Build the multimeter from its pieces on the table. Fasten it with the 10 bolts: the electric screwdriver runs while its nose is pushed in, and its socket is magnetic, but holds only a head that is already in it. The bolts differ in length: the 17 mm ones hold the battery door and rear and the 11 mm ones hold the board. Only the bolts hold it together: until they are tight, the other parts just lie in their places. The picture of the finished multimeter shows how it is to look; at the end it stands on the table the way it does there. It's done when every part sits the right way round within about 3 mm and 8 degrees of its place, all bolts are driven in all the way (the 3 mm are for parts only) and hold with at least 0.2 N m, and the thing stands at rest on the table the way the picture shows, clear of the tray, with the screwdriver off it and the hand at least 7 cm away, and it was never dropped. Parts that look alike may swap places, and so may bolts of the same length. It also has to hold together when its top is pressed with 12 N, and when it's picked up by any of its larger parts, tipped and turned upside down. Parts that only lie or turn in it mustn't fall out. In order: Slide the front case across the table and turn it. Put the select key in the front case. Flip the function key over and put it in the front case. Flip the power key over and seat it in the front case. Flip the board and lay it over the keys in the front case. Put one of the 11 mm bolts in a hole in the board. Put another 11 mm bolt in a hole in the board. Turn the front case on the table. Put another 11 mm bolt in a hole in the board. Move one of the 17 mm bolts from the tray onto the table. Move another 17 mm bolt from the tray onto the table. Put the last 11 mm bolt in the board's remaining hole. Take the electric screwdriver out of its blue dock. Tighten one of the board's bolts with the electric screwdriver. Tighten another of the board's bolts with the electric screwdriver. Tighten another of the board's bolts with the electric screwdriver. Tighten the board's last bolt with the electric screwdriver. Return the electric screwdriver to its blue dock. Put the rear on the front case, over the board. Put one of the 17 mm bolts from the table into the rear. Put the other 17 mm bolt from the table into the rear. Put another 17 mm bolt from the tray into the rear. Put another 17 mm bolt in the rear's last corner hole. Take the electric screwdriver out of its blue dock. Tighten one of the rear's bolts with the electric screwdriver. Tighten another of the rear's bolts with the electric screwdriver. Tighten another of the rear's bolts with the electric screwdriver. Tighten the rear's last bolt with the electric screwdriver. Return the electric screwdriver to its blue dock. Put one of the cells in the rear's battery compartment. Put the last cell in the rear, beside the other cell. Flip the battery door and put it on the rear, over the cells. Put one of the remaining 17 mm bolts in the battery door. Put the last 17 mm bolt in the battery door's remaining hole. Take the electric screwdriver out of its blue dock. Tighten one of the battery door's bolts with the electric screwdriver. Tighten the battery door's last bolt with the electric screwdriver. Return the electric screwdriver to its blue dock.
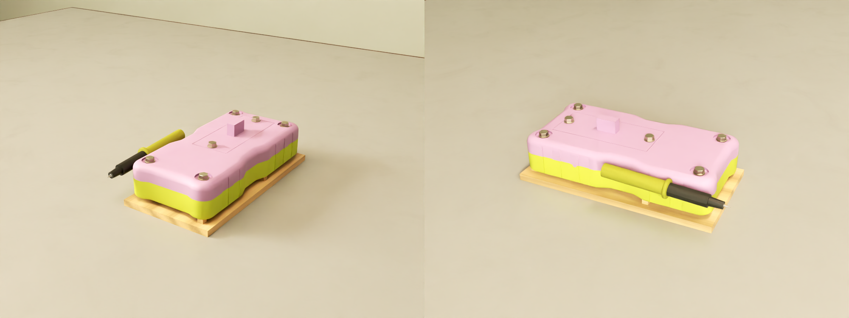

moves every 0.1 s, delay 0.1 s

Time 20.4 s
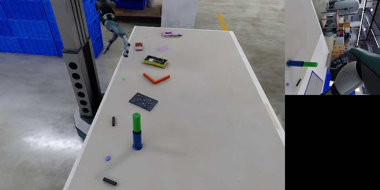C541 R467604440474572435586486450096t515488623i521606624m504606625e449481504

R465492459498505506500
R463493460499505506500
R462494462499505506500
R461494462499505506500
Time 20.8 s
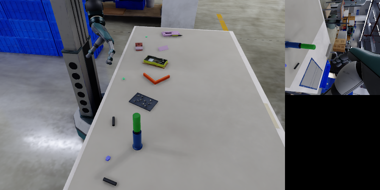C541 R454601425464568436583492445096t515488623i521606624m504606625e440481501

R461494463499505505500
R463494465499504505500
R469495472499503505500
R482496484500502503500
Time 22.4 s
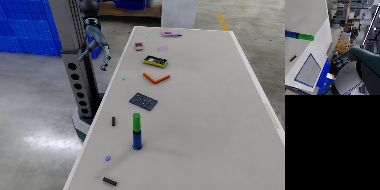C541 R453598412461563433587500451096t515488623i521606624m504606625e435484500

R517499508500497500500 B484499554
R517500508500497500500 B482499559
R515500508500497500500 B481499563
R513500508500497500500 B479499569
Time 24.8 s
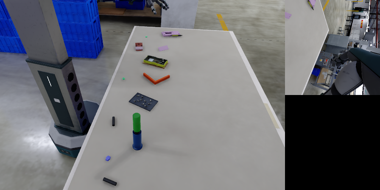C541 R529598565559563449565500576096t515488623i521606624m504606625e440484565

R502500484500503500500 B487499543
R503500484500503500500 B489499538
R504500484500503500500 B491499532
R504500484500503500500 B492499524
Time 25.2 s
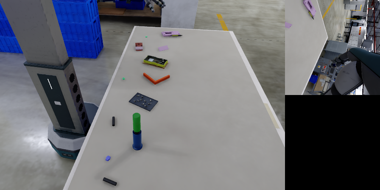C541 R526598573563563454559500581096t515488623i521606624m504606625e436484567

R504500481500503500500 B495499517
R504500480500503500500 B497499510
R504500481500503500500 B498499504
R504500483500503500500 B495499501
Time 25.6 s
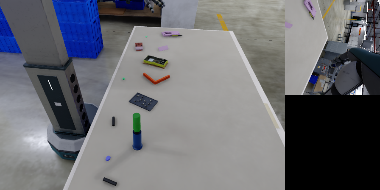C541 R525598572563563454559500581096t515488623i521606624m504606625e435485565

R503500486500502500500 B493499500
R501500491 B494499499
R500500494500501500500
R500500498
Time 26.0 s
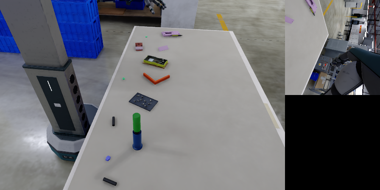C541 R526598564561563453561500579096t515488623i521606624m504606625e435485560

R500500501
R500500501
hold
R500500501
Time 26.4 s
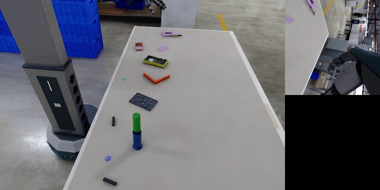C541 R526598564561563452562500579096t515488623i521606624m504606625e435485560

hold
hold
hold
R500499499
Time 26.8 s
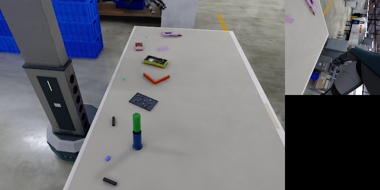C541 R526598564561563452562500579096t515488623i521606624m504606625e435485560

R500500500 B500500500
R500503501
R500508501
R500512500e499512500
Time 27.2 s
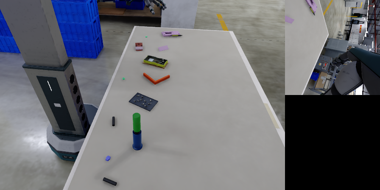C541 R526599564561563452562500579096t515488623i521606624m504606625e435485560

R500516500e498517500
R499519500e497520500
R499521500e498522500
R500526500e499526500
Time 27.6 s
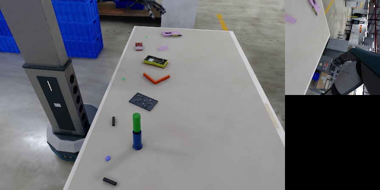C541 R526605564561563452562500579096t515488623i521606624m504606625e435492560

R500530500e500530500
R500533500e499533500
R500534500e498536500
R500536500e496539500
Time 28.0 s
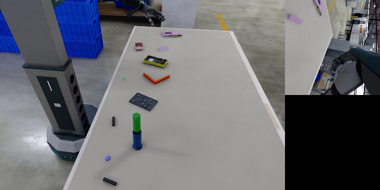C541 R526619564561563452562500579096t515488623i521606624m504606625e436503560

R500538500e495541499
R500539500e493543499
R499540501e491545499
R500540501e488546499
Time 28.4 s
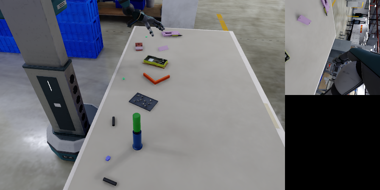C541 R526635564561563452562500579096t515488623i521606624m504606625e438518560

R500539501e486547499
R500538500e484546498
R499536500e482546498
R499534500e481544498
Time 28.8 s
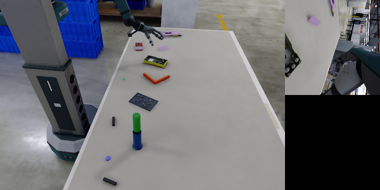C541 R526650564561563452562500579096t515488623i521606624m504606625e440534561

R499532501e480543498
R500529501e478541498
R500527500e478538498
R500523500e477535497
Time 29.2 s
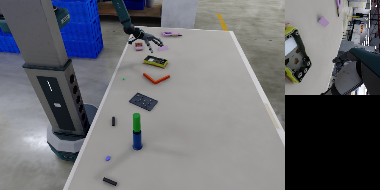C541 R526665564561563452562500579096t515488623i521606624m504606625e441547561

R499519500e477531497
R499515501e477526498
R500511500e478523498
R500506500e479518497
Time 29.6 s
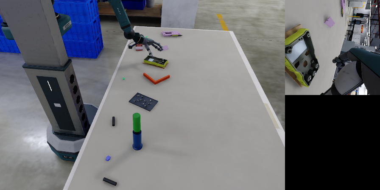C541 R526673564561563452562500579096t515488623i521606624m504606625e440556561

Re480513498
Re482510498
Re484509498
Re485509498
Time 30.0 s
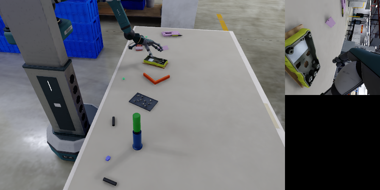C541 R526674564561563452562500579096t515488623i521606624m504606625e439558561

Re486507498
hold
Rm500498500
Ri498500500m500481499
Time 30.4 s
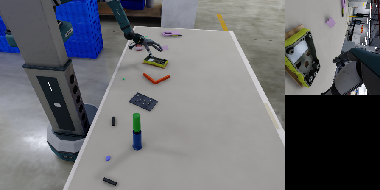C541 R526673564561563452562500579096t515488623i521606624m504606625e437559560

R500501500i496500500m500456485
Ri495500500m501446462
Rm502460457
Ri498500500m502484470
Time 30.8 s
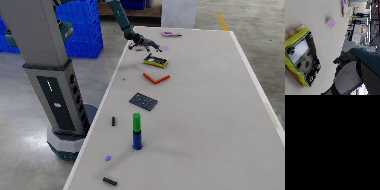C541 R526673564561563452562500579076t515488623i517605624m505552598e438559560

Rm501496488
Rm500499494
Rm500500495
R500503500
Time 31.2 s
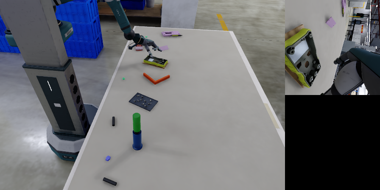C541 R526674564561563452562500579072t515488623i516606624m506543577e438559560

R501509500
R501512500
R500509500
hold
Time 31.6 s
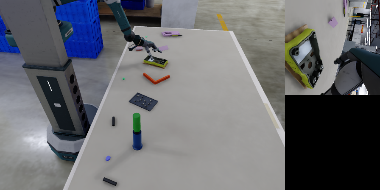C541 R526677564561563452562500579072t515488623i515606624m506544574e439561561

hold
hold
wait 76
R500501501500500500500
R500510506501499501500
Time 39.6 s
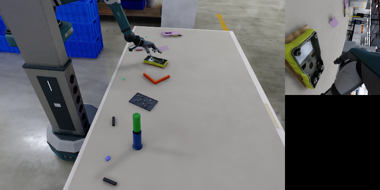C541 R526677564561563452562500579072t515488623i515606624m506544574e439562561

R500519511
R500524512501499502500
R500524510
R500521506
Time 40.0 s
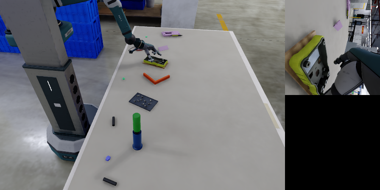C541 R526685568560565454561500579072t515488623i515606624m506544574e440567562

R500517503
R499510501500500500500
hold
hold
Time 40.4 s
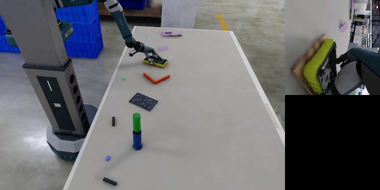C541 R526691569560566454560500580072t515488623i515606624m506544574e441574563

Rt500505501i500495501
Rt500512501i500489501
Rt500514501i500486501
Rt500513500i500487500
Rt500499500i500487500
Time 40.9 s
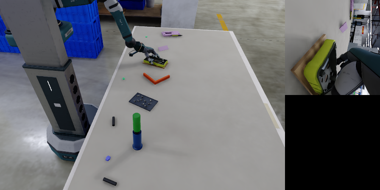C541 R526691569560566454560500580056t515498624i516594625m506544574e441574563

Rt500503501i500496501
Rt501511501i500491501m500500498
Rt501521501i500487501m500500497
Rt502519500i501485500m500500497
